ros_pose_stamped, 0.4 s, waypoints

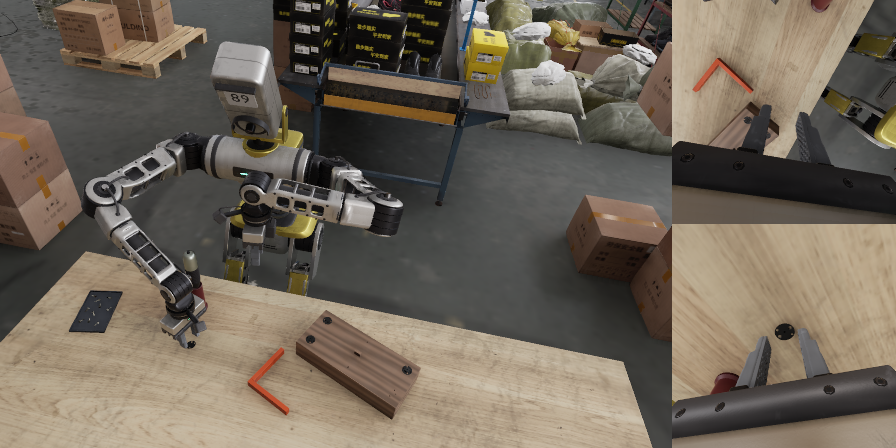R 445 -81 37, -1 0 -100, 95 -32 -1, 34. L 332 85 290, 1 -3 -100, -99 -17 0, 31. Base. Camera 1074 384 1077, -75 -11 -65, -20 98 7
right_pose: {position: {x: 0.4448, y: -0.0812, z: 0.0366}, orientation: {x: -0.813, y: -0.582, z: 0.003, w: 0.005}}
right_gripper: {position: 0.0339}
left_pose: {position: {x: 0.3316, y: 0.0850, z: 0.2897}, orientation: {x: 0.763, y: -0.646, z: 0.014, w: 0.010}}
left_gripper: {position: 0.0310}
base: {forward: 0.0000, left: 0.0000, turn_left: 0.000}

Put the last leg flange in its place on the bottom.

right_pose: {position: {x: 0.4456, y: -0.0822, z: 0.0122}, orientation: {x: -0.813, y: -0.583, z: 0.002, w: 0.004}}
left_pose: {position: {x: 0.3416, y: 0.0891, z: 0.2828}, orientation: {x: 0.889, y: -0.446, z: 0.071, w: 0.071}}
left_gripper: {position: 0.0280}
